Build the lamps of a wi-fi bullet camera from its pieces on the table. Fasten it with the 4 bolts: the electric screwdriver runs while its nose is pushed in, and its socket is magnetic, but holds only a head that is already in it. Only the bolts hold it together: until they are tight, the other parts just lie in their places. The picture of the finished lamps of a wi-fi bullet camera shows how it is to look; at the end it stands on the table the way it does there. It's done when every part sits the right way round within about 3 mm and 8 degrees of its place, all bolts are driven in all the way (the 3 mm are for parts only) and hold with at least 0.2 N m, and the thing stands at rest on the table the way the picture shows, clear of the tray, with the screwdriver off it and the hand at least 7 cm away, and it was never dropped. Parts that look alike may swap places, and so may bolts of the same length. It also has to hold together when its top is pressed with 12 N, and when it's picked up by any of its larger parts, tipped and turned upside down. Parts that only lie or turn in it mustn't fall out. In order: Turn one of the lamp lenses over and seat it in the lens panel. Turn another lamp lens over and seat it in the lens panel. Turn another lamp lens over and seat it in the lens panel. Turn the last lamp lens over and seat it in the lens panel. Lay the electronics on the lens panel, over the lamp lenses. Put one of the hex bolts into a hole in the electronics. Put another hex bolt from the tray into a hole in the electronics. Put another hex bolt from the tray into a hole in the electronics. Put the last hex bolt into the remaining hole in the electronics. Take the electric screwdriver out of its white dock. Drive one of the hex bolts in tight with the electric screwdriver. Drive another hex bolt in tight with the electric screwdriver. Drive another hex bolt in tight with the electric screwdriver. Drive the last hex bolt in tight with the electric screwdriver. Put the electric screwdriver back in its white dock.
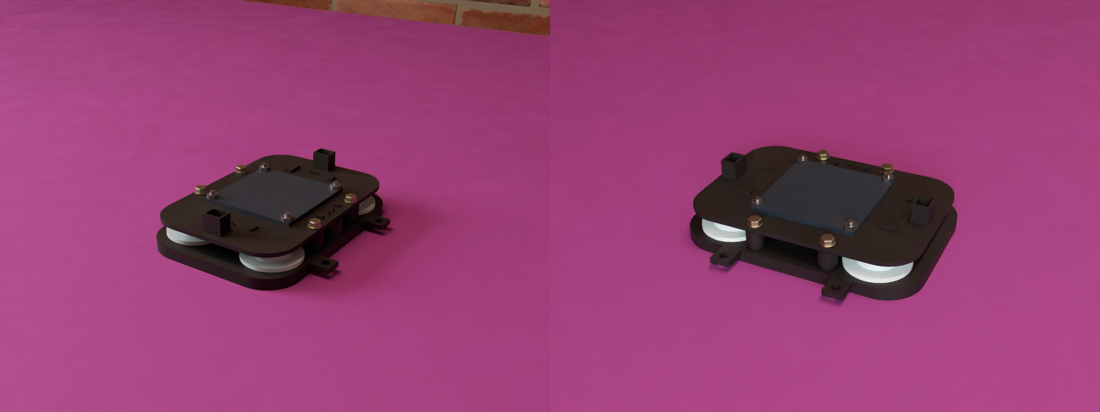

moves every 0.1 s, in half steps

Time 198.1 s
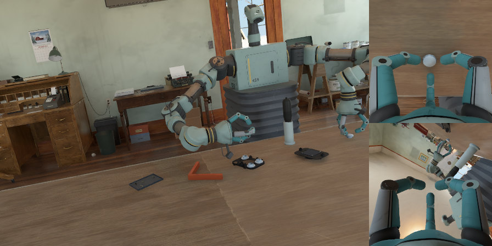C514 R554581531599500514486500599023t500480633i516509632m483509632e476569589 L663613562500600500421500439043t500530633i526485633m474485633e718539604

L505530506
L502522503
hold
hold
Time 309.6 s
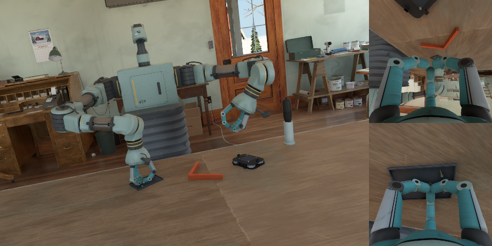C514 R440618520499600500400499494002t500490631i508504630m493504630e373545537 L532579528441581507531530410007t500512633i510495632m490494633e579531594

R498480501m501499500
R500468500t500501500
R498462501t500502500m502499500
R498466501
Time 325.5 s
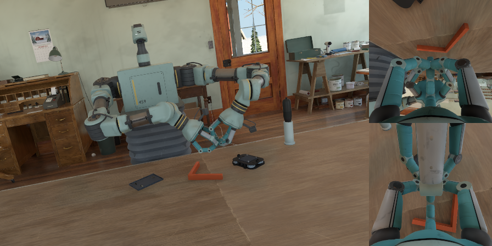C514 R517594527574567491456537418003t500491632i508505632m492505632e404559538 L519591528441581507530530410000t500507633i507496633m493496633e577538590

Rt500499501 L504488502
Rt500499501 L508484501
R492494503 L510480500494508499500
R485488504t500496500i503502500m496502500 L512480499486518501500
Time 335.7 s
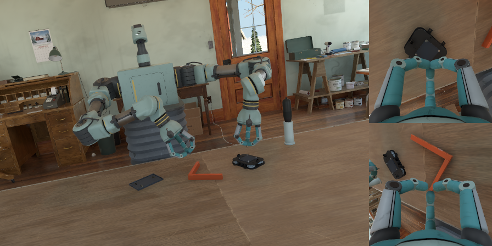C514 R487598528547588492424545546012t500486632i512507632m488507632e392562538 L549599532484599503405486473000t500507633i507496633m493495633e581532597

R439514500542592518500 L548530513491546472500
R439514500544592517500 L541532514493540475500
R439514500542590518500 L527534512496528482500
R440514498541592516500 L516532508
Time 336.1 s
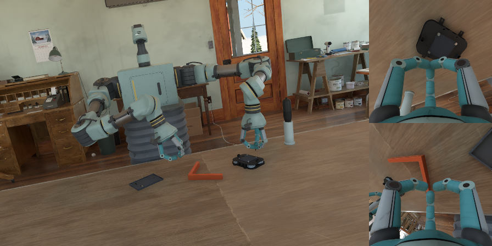C514 R478600528535593493453524585012t500486632i512507632m488507632e390563539 L556605533498600500400498495000t500507633i507496633m493495633e582532598

R440514498536594517500e486488498 L507522505
R440514498531596517500e483478495
R440512498525596519500 L498502501499500498500
R439514500520598520500e481472492
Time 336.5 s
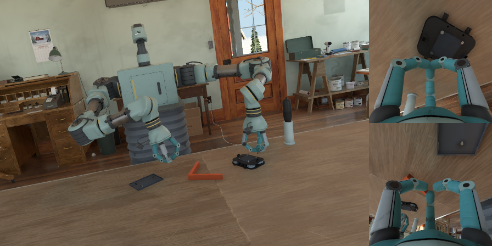C514 R469603527524597495500505600012t500486632i512507632m488507632e387561538 L557608534500600500400500498000t500507633i507496633m493495633e582533598

R440514501518598519500e485468491 L497498502
R443514502516598520500
R446514502516598520500e494472492 Lt500497497
R450514501515596519500
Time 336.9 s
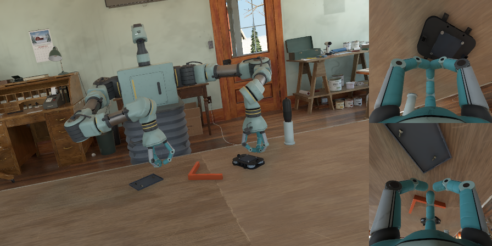C514 R460605527511599495550499587012t500486632i512507632m488507632e385557537 L557608534500600500400500498000t500507633i507496633m493495633e582533598

R454514500514586517500
R460518501511570514500e496500501 Lt500497498
R467524500507548509500
R476528501e490500500
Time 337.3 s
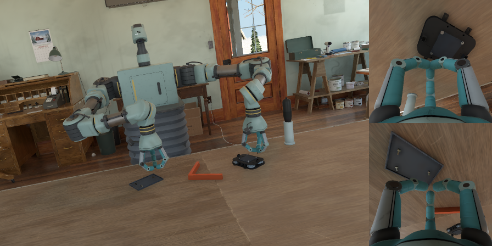C514 R454608527501600499580500560012t500486632i512507632m488507632e383556537 L557608534500600500400500498000t500507633i507496633m493495633e582533598

R484520502
R491510502
R496502501500502500500
hold
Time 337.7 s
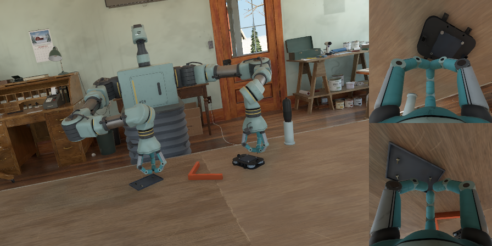C514 R452611527500600500583500556012t500486632i512507632m488507632e382556537 L557608534500600500400500498000t500507633i507496633m493495633e582533598

hold
hold
hold
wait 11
Lm504502498
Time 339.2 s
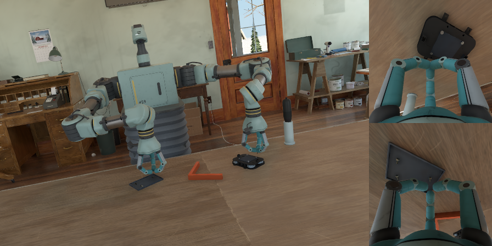C514 R452611527500600500583500555012t500486632i512507632m488507632e382556537 L557608534500600500400500498000t500507633i507496633m493495633e582533598

hold
hold
hold
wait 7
L496504501
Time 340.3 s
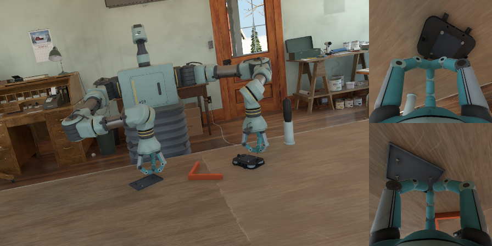C514 R452611527500600500583500555012t500486632i512507632m488507632e382556537 L557608534500600500400500498000t500507633i507496633m493495633e582533598

L496512501
L494516499e493504488
L496516501
L496512501
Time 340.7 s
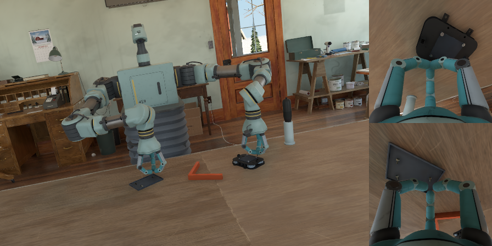C514 R452611527500600500583500555012t500486632i512507632m488507632e382556537 L557610534500600500400500498000t500507633i507496633m493495633e581534598

L496510501
hold
hold
hold
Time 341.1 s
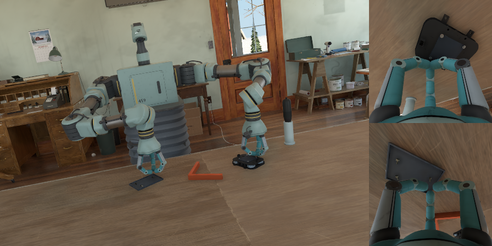C514 R452611527500600500583500555012t500486632i512507632m488507632e382555538 L556611533500600500400500498000t500507633i507496633m493495633e581534597

hold
hold
hold
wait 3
Lm504502497
